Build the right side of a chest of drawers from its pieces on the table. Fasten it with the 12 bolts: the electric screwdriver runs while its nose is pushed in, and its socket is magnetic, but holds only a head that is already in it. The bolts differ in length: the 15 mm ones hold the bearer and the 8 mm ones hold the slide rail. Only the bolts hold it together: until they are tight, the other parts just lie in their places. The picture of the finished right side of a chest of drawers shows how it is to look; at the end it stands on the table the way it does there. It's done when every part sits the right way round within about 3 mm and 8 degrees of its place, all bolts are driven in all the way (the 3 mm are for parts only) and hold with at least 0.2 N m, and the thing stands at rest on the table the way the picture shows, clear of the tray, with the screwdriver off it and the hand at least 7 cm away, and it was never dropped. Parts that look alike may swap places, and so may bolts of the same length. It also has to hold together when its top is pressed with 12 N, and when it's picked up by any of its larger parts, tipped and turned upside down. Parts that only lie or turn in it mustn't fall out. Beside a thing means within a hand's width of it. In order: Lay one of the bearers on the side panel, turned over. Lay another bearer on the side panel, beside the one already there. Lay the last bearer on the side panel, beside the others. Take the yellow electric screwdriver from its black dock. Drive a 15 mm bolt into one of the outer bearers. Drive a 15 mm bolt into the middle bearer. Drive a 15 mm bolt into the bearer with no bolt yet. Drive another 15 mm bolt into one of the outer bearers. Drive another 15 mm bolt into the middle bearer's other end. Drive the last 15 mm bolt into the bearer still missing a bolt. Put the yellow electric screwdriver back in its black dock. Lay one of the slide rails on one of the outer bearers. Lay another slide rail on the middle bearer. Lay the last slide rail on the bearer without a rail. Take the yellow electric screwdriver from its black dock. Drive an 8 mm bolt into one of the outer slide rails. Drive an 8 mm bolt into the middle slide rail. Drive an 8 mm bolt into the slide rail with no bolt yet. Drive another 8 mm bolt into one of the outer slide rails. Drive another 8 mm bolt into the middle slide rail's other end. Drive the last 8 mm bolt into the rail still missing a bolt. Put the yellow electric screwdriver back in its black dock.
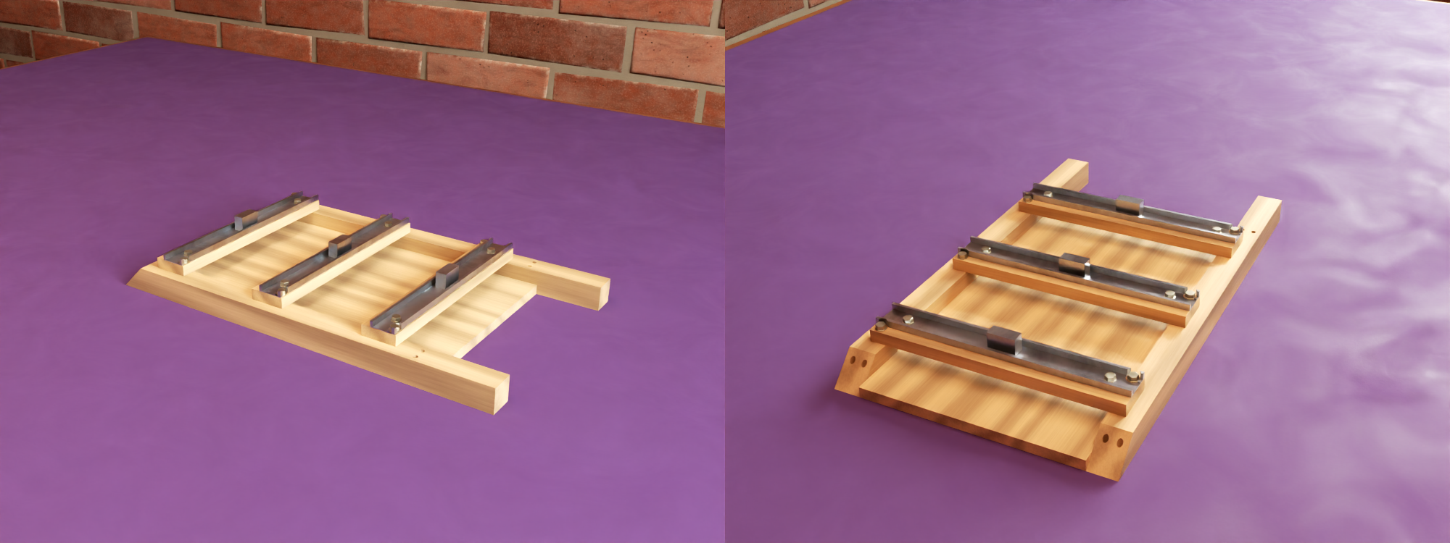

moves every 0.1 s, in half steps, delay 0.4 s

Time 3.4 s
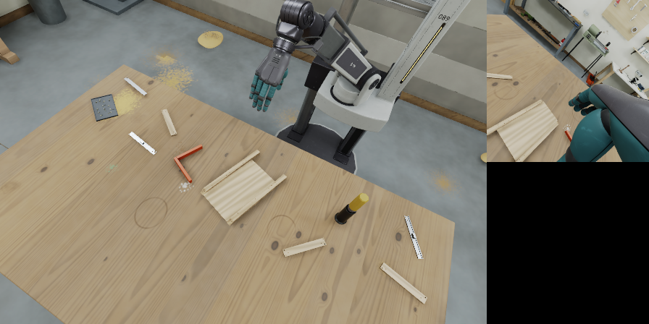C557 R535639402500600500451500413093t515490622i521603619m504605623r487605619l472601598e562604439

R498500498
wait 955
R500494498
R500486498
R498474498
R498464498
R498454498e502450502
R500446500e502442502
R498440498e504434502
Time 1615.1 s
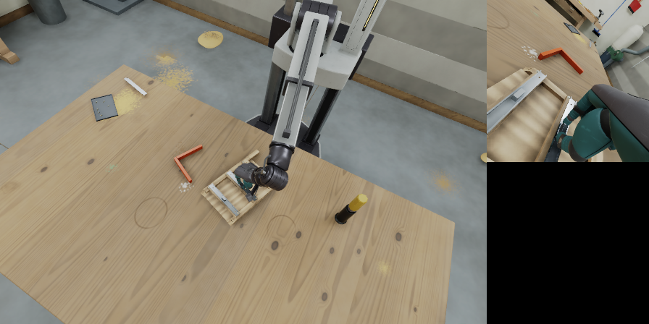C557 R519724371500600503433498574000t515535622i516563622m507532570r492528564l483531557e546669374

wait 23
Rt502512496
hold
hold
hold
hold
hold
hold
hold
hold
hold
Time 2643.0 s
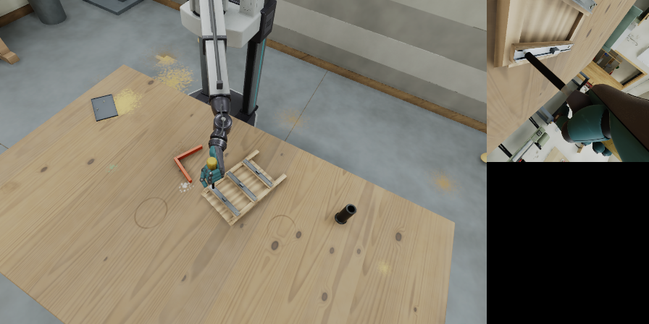C557 R480699357427513433568523431000t536564602i519532574m505529574r492526568l480528567e494675433

Ri500499492
Rr501500493
hold
hold
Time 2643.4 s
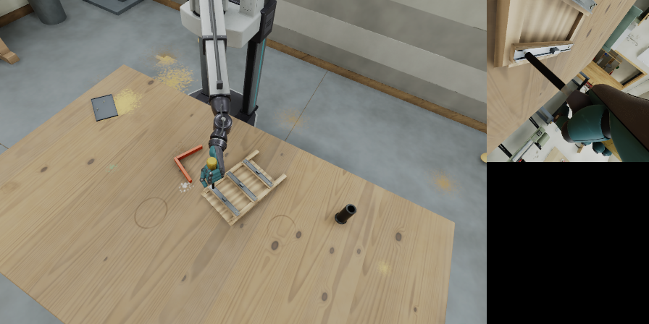C557 R480699357427513433568523431000t536564602i519532574m505529574r492526568l480528567e494675433

hold
hold
Rr500500493
Rt498503499
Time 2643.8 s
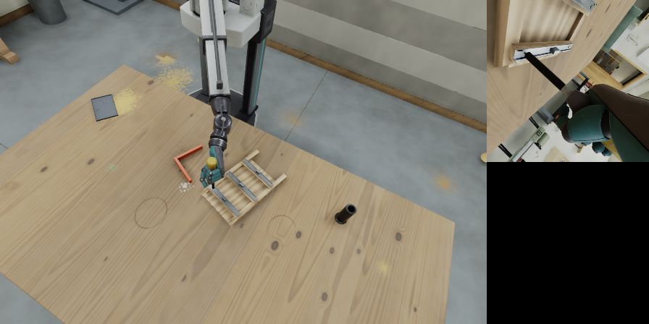C557 R480699357427513433568523431000t536564602i519532573m505529574r492526568l480528567e494675433

hold
Rt497503499i501499493
Rr499501493
Rt497503499
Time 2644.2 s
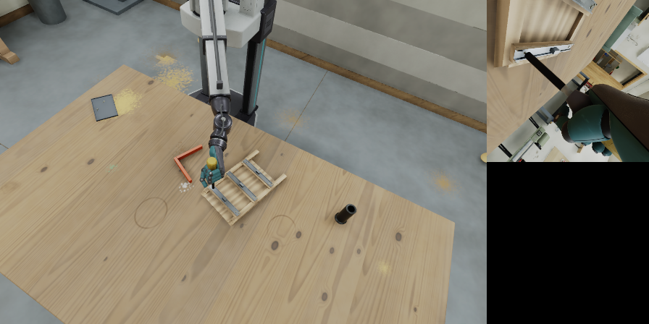C557 R480699357427513433568523431000t536564602i519532573m505529574r492526568l480528567e494675433

hold
Rt498504498
hold
hold
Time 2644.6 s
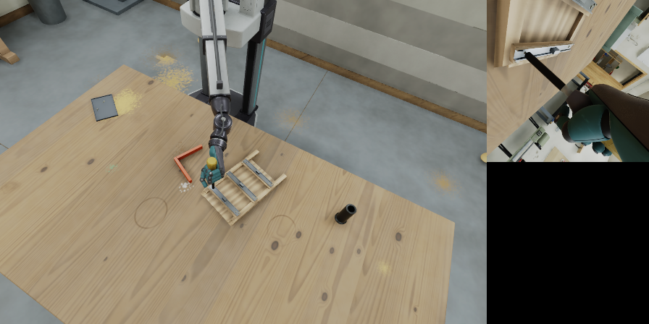C557 R480699357427513433568523431000t535564602i519532573m505529574r491526568l480528567e494675433

hold
Rt497504498r500500493
Ri502498493
hold
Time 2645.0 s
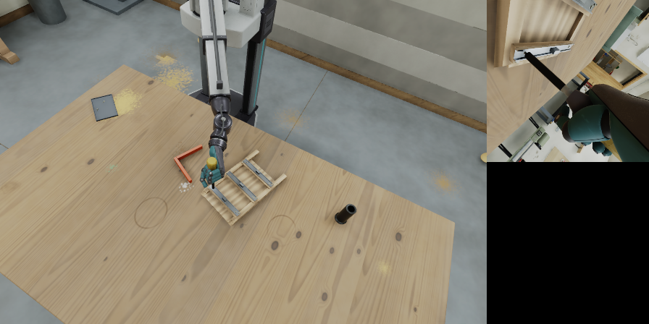C557 R480699357427513433568523431000t535565602i519532574m505529574r491526568l480528567e494675433

Rt497505497
Rt499502499
Rt500501499
hold
